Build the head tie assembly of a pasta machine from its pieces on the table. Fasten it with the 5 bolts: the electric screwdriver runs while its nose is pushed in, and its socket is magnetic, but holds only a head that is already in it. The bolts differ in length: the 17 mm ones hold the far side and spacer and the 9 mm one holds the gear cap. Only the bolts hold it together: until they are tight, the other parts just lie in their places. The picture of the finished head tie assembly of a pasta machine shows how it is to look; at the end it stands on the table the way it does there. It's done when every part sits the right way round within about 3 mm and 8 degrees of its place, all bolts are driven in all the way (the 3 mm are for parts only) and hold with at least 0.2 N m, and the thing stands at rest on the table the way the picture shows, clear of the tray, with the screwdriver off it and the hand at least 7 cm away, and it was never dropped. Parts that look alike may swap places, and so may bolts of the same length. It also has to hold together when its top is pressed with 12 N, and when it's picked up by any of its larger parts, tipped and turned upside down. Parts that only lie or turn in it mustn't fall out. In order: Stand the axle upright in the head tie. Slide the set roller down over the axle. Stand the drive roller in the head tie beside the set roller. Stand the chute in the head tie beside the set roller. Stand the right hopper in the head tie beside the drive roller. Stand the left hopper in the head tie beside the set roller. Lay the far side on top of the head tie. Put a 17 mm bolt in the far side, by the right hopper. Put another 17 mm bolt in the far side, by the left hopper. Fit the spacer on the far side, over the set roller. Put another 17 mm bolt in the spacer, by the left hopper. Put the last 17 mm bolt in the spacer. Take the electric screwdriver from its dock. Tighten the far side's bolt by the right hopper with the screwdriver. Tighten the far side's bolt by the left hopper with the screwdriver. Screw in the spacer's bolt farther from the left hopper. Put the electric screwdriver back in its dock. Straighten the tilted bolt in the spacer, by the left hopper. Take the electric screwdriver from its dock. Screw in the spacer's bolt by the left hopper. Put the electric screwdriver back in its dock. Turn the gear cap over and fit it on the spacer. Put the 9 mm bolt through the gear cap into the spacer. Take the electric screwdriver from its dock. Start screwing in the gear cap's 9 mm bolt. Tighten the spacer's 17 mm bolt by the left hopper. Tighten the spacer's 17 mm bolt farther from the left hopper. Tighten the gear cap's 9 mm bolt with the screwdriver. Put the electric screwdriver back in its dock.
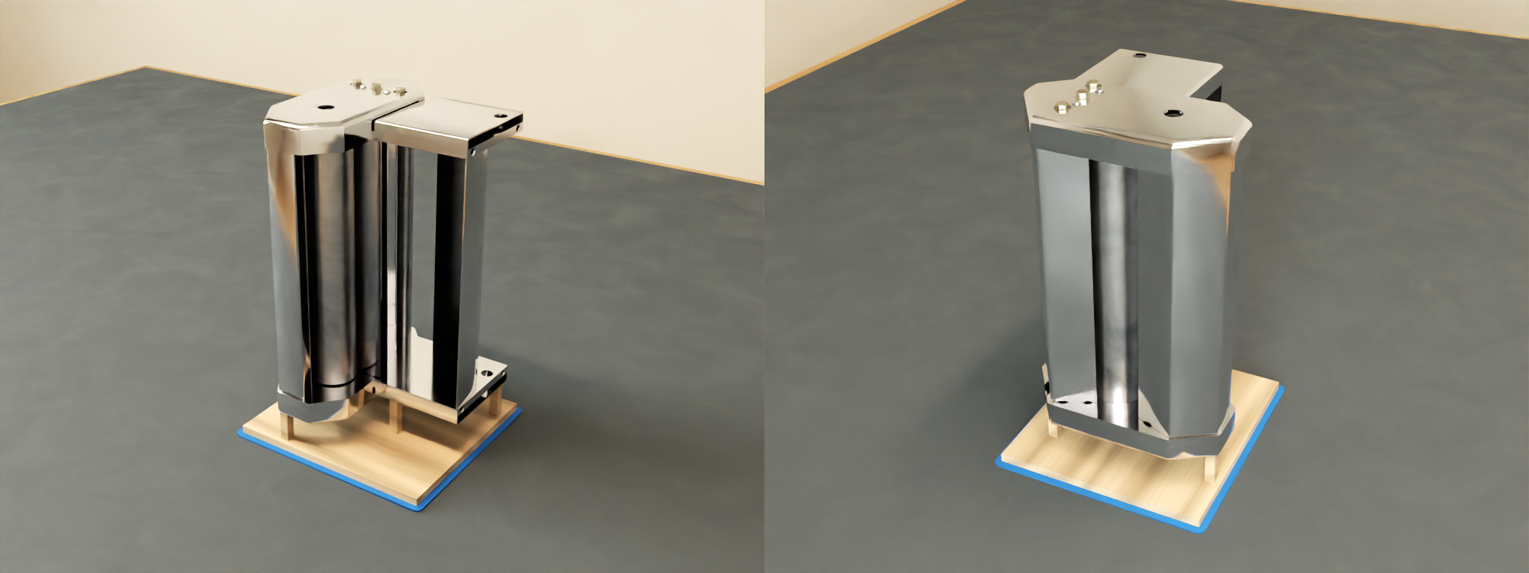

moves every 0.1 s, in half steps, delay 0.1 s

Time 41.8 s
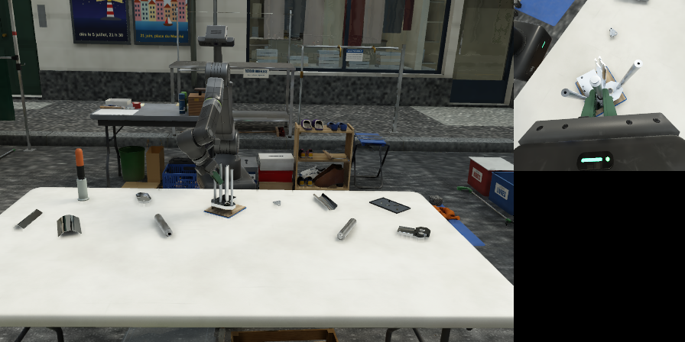C518 R468655695548581533557500418011e461553750

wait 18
R502498502500500500514
R502498502500500500507
hold
hold
R500498502
R494488496
